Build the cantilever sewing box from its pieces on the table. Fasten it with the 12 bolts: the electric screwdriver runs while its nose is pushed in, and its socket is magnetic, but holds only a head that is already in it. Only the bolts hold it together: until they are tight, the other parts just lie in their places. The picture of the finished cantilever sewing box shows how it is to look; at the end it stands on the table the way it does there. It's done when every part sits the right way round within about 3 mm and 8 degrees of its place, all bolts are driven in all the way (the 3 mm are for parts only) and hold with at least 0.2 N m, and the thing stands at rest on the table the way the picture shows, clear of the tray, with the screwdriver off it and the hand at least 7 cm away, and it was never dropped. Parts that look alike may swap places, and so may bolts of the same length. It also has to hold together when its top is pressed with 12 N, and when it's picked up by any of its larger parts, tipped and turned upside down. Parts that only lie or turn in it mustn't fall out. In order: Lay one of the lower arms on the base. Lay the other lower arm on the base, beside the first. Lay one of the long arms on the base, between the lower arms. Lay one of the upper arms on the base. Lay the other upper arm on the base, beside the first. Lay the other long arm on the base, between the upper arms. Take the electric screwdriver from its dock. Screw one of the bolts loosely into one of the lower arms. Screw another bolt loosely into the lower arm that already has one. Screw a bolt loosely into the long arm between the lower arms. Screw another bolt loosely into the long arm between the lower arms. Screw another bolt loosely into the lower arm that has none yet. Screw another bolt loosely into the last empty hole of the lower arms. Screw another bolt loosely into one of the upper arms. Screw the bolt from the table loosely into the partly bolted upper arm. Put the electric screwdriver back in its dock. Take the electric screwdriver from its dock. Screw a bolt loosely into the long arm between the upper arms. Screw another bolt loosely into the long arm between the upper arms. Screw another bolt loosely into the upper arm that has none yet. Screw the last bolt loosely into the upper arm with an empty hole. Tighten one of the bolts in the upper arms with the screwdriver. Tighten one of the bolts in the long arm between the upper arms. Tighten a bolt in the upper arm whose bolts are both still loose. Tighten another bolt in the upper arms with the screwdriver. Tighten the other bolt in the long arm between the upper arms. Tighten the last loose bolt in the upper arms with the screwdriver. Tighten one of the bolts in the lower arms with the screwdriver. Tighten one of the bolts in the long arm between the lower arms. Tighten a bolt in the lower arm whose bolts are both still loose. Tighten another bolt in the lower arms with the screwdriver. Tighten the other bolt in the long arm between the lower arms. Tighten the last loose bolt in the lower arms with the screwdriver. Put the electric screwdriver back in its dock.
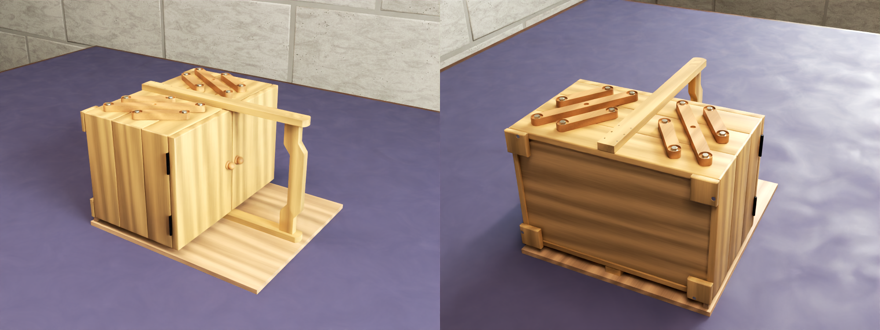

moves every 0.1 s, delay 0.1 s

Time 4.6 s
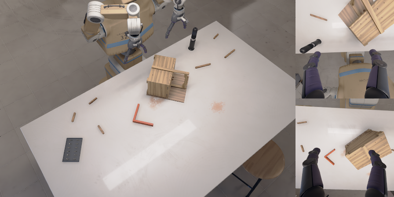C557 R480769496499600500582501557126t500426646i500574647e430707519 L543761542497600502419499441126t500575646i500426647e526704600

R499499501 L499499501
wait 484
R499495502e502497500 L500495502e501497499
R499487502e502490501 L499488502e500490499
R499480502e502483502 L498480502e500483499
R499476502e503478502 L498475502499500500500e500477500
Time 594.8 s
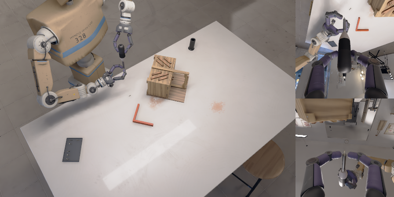C557 R464791490583479551447498585012t500485630i500514631e359781429 L463752491486576437598501479028t500522645i500477646e495698585

R477506481498500504500t500502498i500495497 L505495505500499500500
R472509471496501508500t500505497i500492496 L508495506
R472511463493502513500t500506497i500491495 L511494507500499500500
R473512459491502516500t500505498i500493497 L514494508500498500500
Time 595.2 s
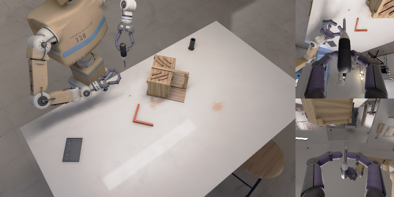C557 R455794482585487551448497585006t500487629i500510629e351775424 L466751493487576437598501480028t500522645i500477646e495698588

R473512457491502517500t500498502i500504503 L517493510500498500500
R473511458491502518500 L518492512500498500500
R472511457491503518500 L521492514500498500500
R472511458491503518500t500499501 L522493514500498500500
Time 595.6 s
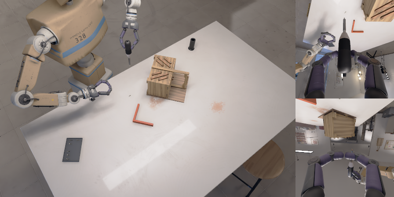C557 R441802460586520547453495588005t500488629i500510629e335752414 L474748497488576436599501483028t500522645i500477646e497698595

R473511459491502518500 L522493514500497500500
R472511458490502518500 L523494514500497500500
R472511459490503517500 L522495514500497500500
R472511460491503517500 L522497515
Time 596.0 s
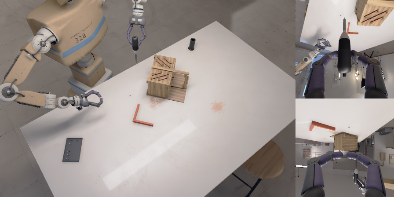C557 R430807444580545540458495591007t500488630i500511630e328741413 L484746502490576436599501486028t500522645i500477646e497699600

R473511461491503518500 L523498515500498499500
R473512460490503518500 L523499514500497500500
R474512459490503518500 L522501513500497500500
R474512458490504518500 L522503513500497500500
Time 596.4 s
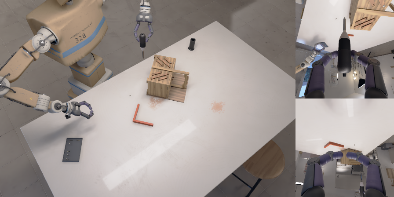C557 R415814423565572527464498593007t500488630i500511630e323731414 L495746508493576436600501491028t500522645i500477646e497701607

R473512456490504518500 L522504513500497500500e499503510
R474513457490504518500 L521504513
R475513459490504518500 L520504513500498499500
R474514460490503518500 L521505513500497499500
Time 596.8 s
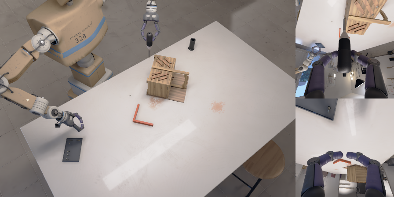C557 R403821403544589512471502596007t500488630i500511630e326733413 L505749513495576436600501494028t500522645i500477646e497703611

R474514462490503518500 L520506513500497500500
R475514462489504518500e521510493 L517507511
R475514460489504518500 L513508509499498500500
R477516463490503516500 L508508507
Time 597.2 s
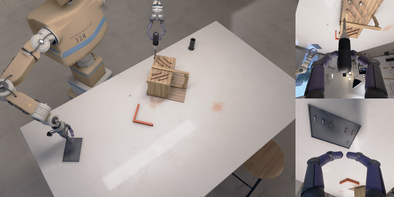C557 R391826388523597499474507596007t500488630i500511630e330736411 L513752516497577436600501497028t500522645i500477646e498705613

R484522475492502512500 L503509505
R492524485495502507500 L501507503
R497521495497501504500 L500504502
R499513501 L499501502
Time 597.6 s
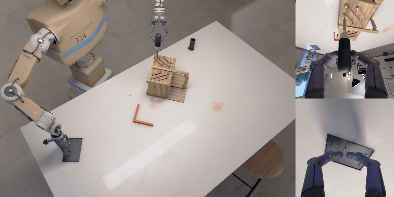C557 R383837374504599488477513596007t500488630i500511630e340742410 L516757518498576435600501498028t500522645i500477646e498708615

R500505502 L499501502
L499501502
L499501502
L499500501
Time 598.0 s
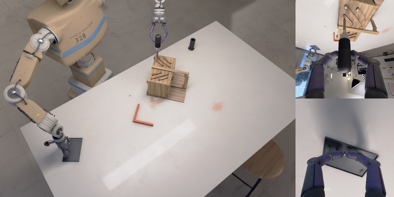C557 R383839374503599487476514596007t500488630i500511630e340743410 L516758518498576435600501498028t500522645i500477646e498709615

L499500501
hold
L500499502
hold
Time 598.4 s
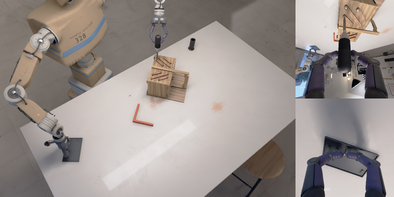C557 R383839374503599487476514596007t500488630i500511630e340743410 L516759518498576435600501498028t500522645i500477646e498709615

L499499502
hold
hold
hold
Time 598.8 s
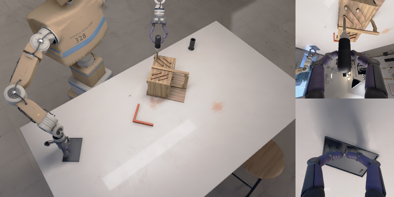C557 R383839374503599487476514596007t500488630i500511630e340743410 L516759518498576435600501498028t500522645i500477646e498709615

hold
hold
Li500541478
hold
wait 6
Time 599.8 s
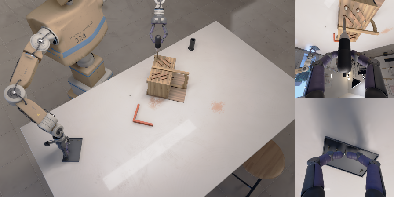C557 R383839374503599487476514596007t500488630i500511630e340743410 L516759518498576435600501498028t500522645i500477646e498709615

hold
hold
hold
hold
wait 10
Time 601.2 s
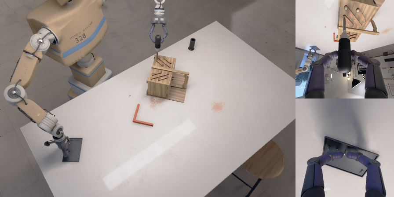C557 R383839374503599487476514596007t500488630i500511630e340743410 L516759518498576435600501498028t500522645i500477646e498709615

hold
hold
hold
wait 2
L499499501
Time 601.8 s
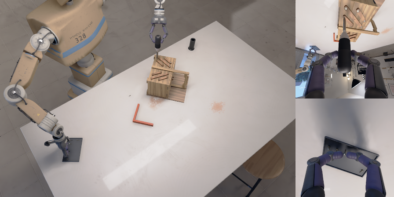C557 R383839374503599487476514596007t500488630i500511630e340743410 L516759518498576435600501498028t500522645i500477646e498709615

L499500500
L499500501
L499501502
L499501502
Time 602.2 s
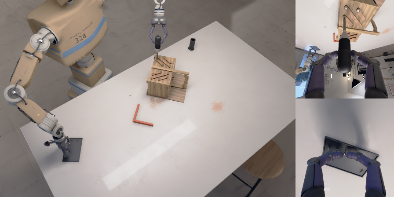C557 R383839374503599487476514596007t500488630i500511630e340743410 L515760518498576435600501498028t500522645i500477646e499709615

L499500502
L499500502
hold
L499498502
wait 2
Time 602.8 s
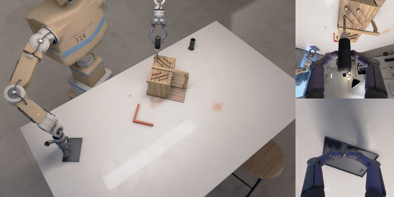C557 R383839374503599487476514596007t500488630i500511630e340743410 L515761518498576435600501498028t500522645i500477646e499710616

hold
hold
hold
hold
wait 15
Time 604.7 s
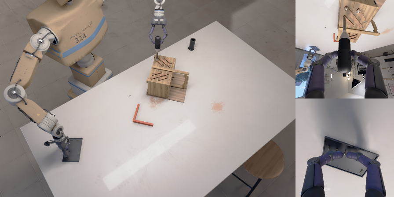C557 R383839374503599487476514596007t500488630i500511630e340743410 L515761518498576435600501498028t500522645i500477646e499710616

hold
hold
hold
hold
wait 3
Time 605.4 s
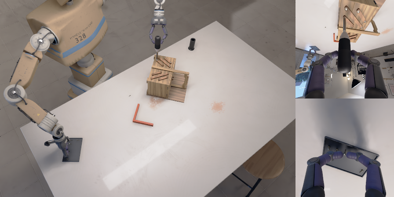C557 R383839374503599487476514596007t500488630i500511630e340743410 L515761518498576435600501498028t500522645i500477646e499710616

L500497501
hold
hold
L499497502
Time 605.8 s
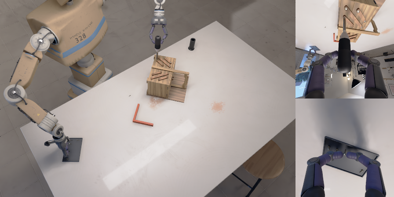C557 R383839374503599487476514596007t500488630i500511630e340743410 L515760518498576435600501498028t500522645i500477646e499710615

L499498502
L499499501
L499500501
L499500501
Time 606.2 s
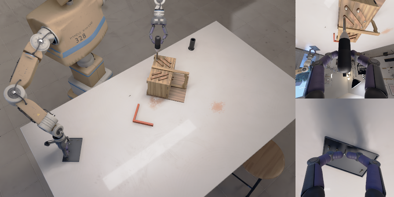C557 R383839374503599487476514596007t500488630i500511630e340743410 L515761518498576435600501498028t500522645i500477646e499710615

L499500502
hold
L500499502
hold
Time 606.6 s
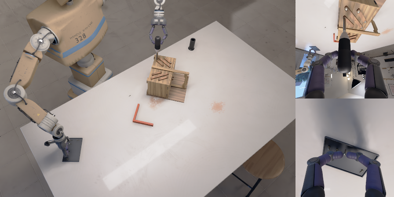C557 R383839374503599487476514596007t500488630i500511630e340743410 L515761518498576435600501498028t500522645i500477646e499710615

hold
L499498502
L499498503
L500499503
L500500502
